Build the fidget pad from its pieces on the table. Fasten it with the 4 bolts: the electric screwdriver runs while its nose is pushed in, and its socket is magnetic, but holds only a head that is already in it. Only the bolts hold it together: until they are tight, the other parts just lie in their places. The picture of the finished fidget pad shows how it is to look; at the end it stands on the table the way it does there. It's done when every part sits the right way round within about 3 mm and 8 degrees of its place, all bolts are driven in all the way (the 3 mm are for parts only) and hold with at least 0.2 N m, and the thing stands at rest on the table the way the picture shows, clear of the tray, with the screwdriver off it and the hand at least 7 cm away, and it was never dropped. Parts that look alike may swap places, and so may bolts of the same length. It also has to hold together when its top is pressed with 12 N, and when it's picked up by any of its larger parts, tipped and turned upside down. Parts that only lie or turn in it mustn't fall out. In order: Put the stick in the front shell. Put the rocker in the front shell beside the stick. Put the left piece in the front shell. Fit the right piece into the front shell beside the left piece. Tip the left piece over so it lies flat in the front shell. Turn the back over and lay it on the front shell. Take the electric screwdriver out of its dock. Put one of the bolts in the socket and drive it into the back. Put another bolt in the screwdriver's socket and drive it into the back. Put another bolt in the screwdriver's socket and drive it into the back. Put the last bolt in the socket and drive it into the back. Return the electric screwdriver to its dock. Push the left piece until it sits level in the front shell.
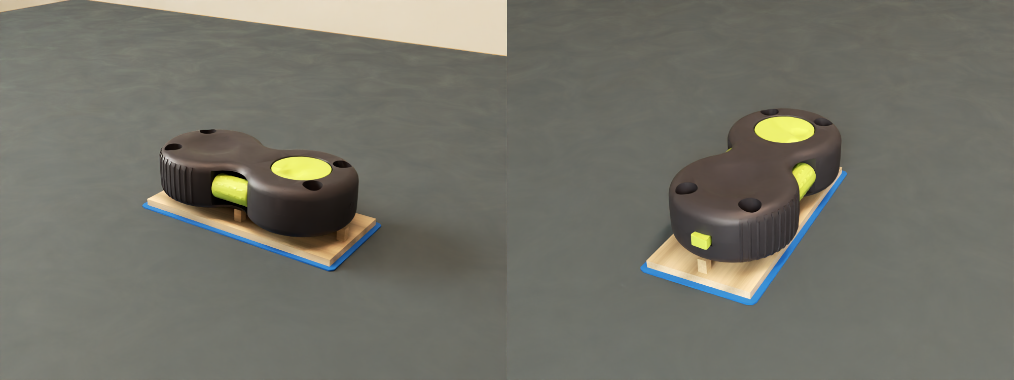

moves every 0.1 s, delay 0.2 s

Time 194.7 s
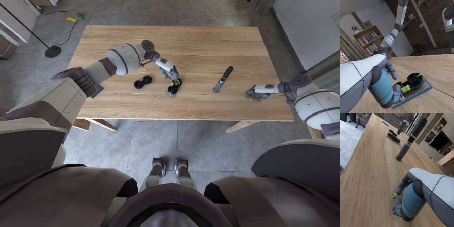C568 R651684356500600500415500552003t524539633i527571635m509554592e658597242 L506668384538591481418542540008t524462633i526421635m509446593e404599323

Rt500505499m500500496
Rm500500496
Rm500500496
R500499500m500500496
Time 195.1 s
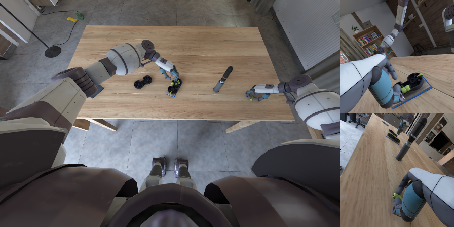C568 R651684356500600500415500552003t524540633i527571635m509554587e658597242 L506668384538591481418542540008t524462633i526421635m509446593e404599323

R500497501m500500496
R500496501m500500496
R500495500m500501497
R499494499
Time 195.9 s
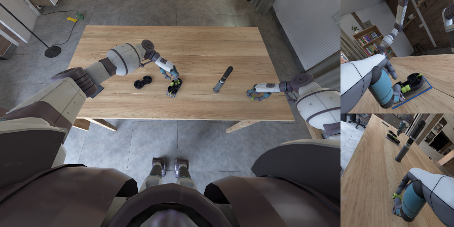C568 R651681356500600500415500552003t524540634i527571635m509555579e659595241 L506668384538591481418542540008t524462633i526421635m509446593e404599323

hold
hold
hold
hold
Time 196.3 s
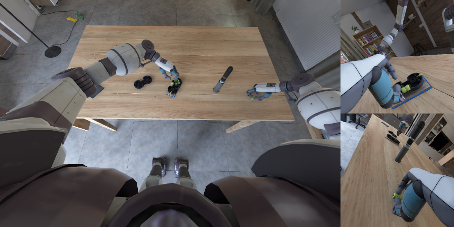C568 R651681356500600500415500552003t524540634i527571635m509556579e659595241 L506668384538591481418542540008t524462633i526421635m509446593e404599323

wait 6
Ri500496498
hold
hold
hold
hold
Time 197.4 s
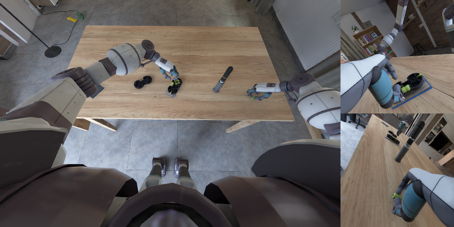C568 R651681356500600500415500552003t524540633i527571635m509556579e659595241 L506668384538591481418542540008t524462633i526421635m509446593e404599323

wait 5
L499500500
R498497499 L495498500
R494494498 L490495500e491495499
R486490494500499501500 L479490499
R477486490501499502500 L469486498
R467483484501500503500 L460483499e471488491
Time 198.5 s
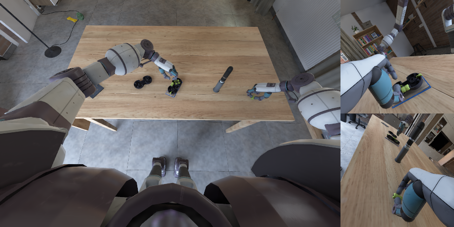C568 R650680356500600500415500552003t524540633i527571635m509556579e659594240 L504667384538591481418542539008t524462633i526421635m509446593e402599322

R459481480501500504500e511482476 L456481500
R454481478502499504500 L453479499
R451482478502499505500 L452479497
R449483481502499505500 L453479497e470483486
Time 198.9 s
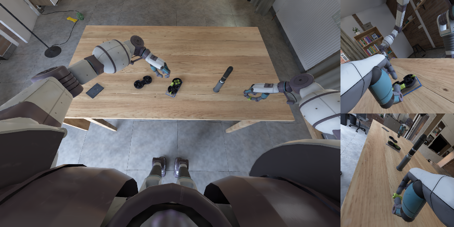C568 R638673350497600501414497552003t524540633i527571635m509556579e663589232 L490660383538591482418542540008t524462633i526421635m509446593e391594319

R449485486501499505500 L453480497
R447488491501499505500 L454481497
R446490494502499506500e498505498 L455482498e476485487
R445490497502499506500 L458481499
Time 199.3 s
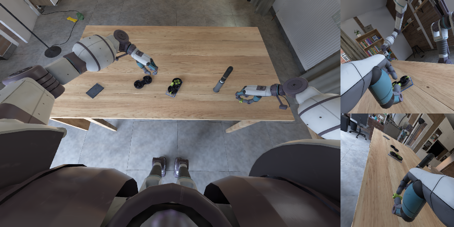C568 R617666343492600504414491551003t524540633i527571635m509556579e666583225 L470652382538591482418542540008t524462633i526421635m509446593e378588313

R445489499502499506500 L462481500
R444492502502499506500 L472488499
R444495504502499505500 L482493500
R445497508502499505500 L492497500
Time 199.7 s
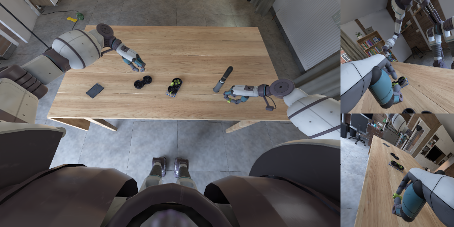C568 R594662340485599506414484549003t524540633i527571635m509556579e664587225 L453644381538591482418542540008t524462633i526421635m509446593e369582307

R446498510502499505500
R446500513503499506500
R447502515503499505500
R447503517502499505500
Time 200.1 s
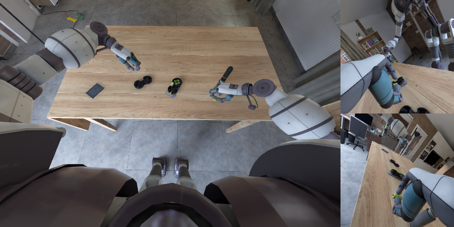C568 R571660343478597508415477547003t524540633i527571635m509556579e657599230 L448642381538591481418542540008t524462633i526421635m509446593e367581306

R449502520502499505500
R452502524502499505500
R455503528503499505500
R457504531503499505500
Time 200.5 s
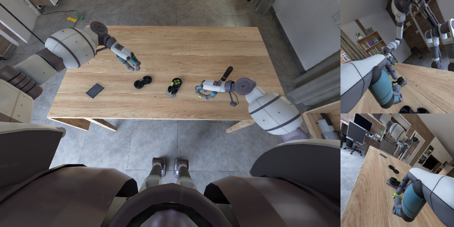C568 R546661351470595510416469545003t524540633i527571635m509556579e643617242 L448642381538591481418542540008t524462633i526421635m509446593e368581306

R459507533502499504500
R460509535502500504500
R461511535502500503500
R468514530502500503500
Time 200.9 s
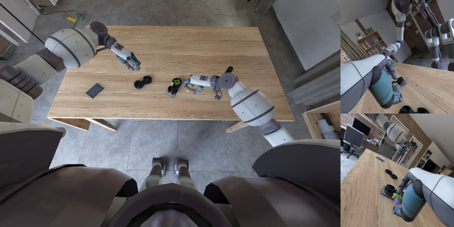C568 R530663362465593512418463543003t524540633i527571635m509556579e632625252 L448642381538591481418542540008t524462633i526421635m509446593e367581306

R476517524502500502500
R486519514
R494518507501500501500
R499513502t502505498
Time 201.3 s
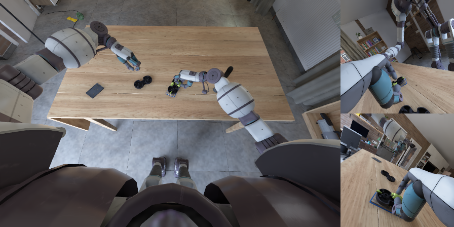C568 R517668374461591513419459542003t524540633i527571635m509556579e618632263 L448642381538591481418542540008t524462633i526421635m509446593e368581306

R500508500
R500503500
hold
Rt500505498
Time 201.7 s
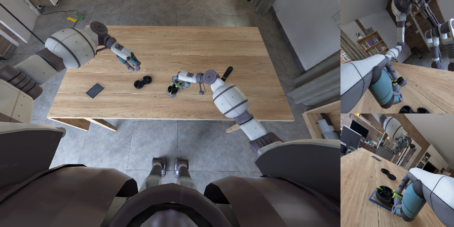C568 R514674376460591514419458541003t525540633i527571635m509556579e614634264 L448642381538591481418542540008t524462633i526421635m509446593e367581306

hold
hold
hold
hold
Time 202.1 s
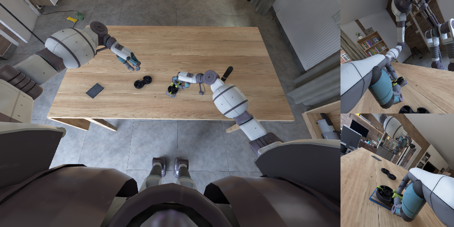C568 R515674376460591514419458541003t525540633i527571635m509556579e614634264 L448642381538591481418542540008t524462633i526421635m509446593e367581306

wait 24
Ri501495498
R501501500500499500500
R502503501501496500500
R502505501501496500500
R501507500501497499500
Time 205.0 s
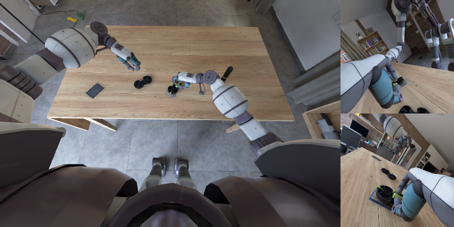C568 R515674376460591514419458541003t525540633i527571636m509556579e614634264 L448642381538591481418542540008t524462633i526421635m509446593e367581306

R500507499
R500505499t500505498 L500500500
R501504500
R501504500
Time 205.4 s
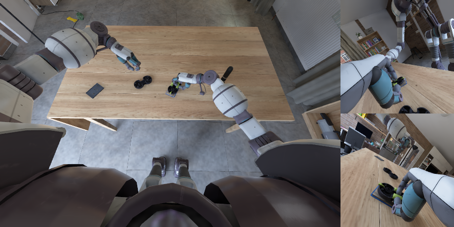C568 R515677376460591513417458537003t525540633i527571636m509556579e614634265 L448642381538591481418542540008t524462633i526421635m509446593e367581306

R501505500
R501505500
R500500500
R499498500
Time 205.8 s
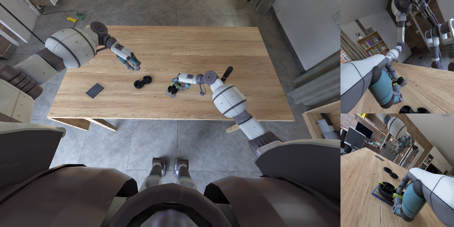C568 R515678377460591513417458537003t525540633i527571636m509556579e613634264 L448642381538591481418542540008t524462633i526421635m509446593e368581306

hold
hold
hold
hold
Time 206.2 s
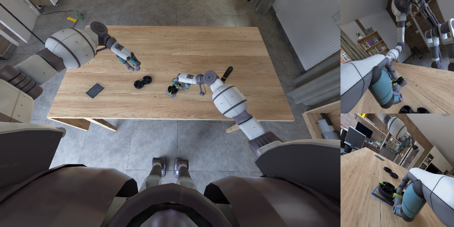C568 R515678376460591513417458537003t524540633i527571636m509556579e613634264 L448642381538591481418542540008t524462633i526421635m509446593e368581306

hold
hold
hold
hold
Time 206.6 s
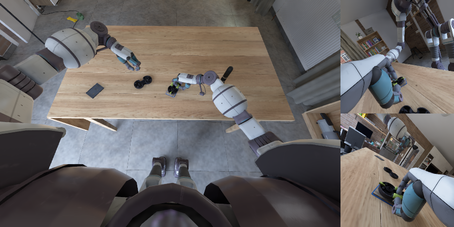C568 R515678376460591513417458537003t524540633i527571636m509556579e613634264 L448642381538591481418542540008t524462633i526421635m509446593e368581306

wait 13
Rt501505498
hold
hold
hold
hold
hold
hold
hold
hold
hold
Rt501504499i501496498
Rt500502499i500498499
Rt500499500i500501500
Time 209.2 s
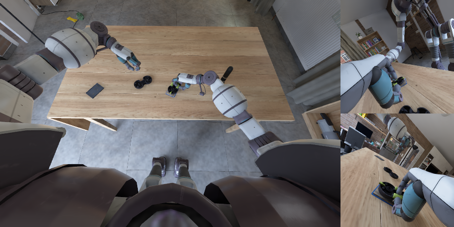C568 R515678376460591513417458537003t524540633i527571636m509556579e613634264 L448642381538591481418542540008t524462633i526421635m509446593e368581306

hold
Rt500499500
Rt500498500i500502500
Rt500497500i499506500m500499505
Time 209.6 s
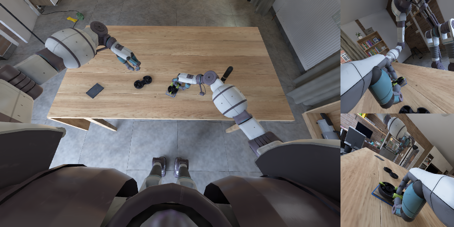C568 R515678376460591513417458537004t524539634i527572636m509556579e613634264 L448642381538591481418542540008t524462633i526421635m509446593e368581306

Rt500497500i499507500m500499507
Ri499505500m500500507
Rt500501500m500500507
Rm500499506
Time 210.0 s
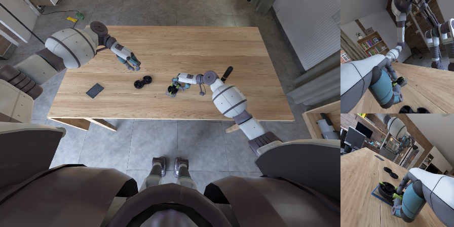C568 R515678376460591513417458537009t524537633i526577636m509555583e613634264 L448642381538591481418542540008t524462633i526421635m509446593e368581306

Rm500499505
Rm500499503
R501497500
R503493500
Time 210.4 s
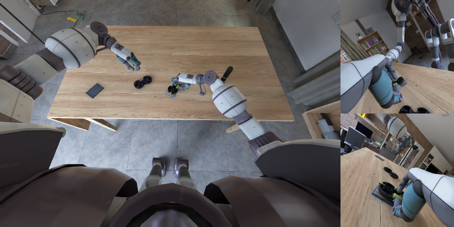C568 R515678376460591513417458537009t524538633i526579636m509554591e613634264 L448642381538591481418542540008t524462633i526421635m509446593e368581306

R505485503
R507478507
R507476510
R507481510
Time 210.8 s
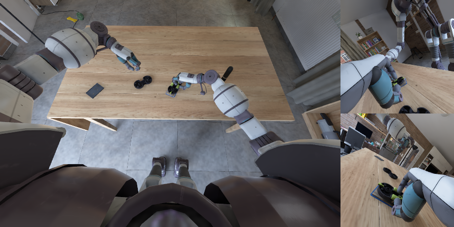C568 R516675377460591513417458537008t524538633i526579636m509554592e615633265 L448642381538591481418542540008t524462633i526421635m509446593e368581306

R505489507
R502495503
hold
hold
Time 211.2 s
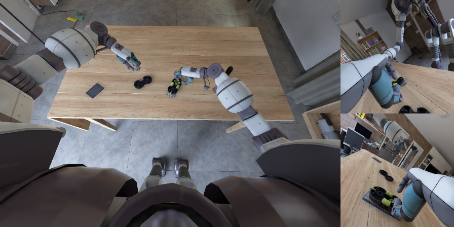C568 R519667381460591513417458537008t524538633i526579636m509554592e617630268 L448642381538591481418542540008t524462633i526421635m509446593e368581306

hold
hold
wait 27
R502499500499501500500 Lt500503500i500497500
R505496499499502499500 L502500501501498501500t500505500i500496500
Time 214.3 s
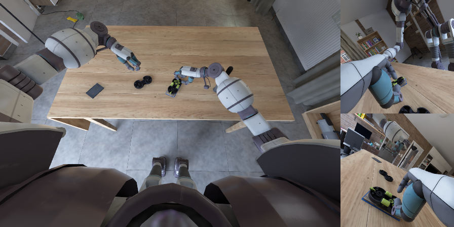C568 R519667381460591513417458537008t524538633i526579636m509554592e617630268 L448642381538591481418542540008t524462633i526421635m509446593e368581306

R511490498499503498500 L504501502503495502500t500503500i500498500
R520481497498506497500 L506502502505492504500t500504500i499496500
R528473496496508495500 L508504503507489506500t500502500i499497500
R533466496495510494500 L511504504509486507500t500505500i499494500
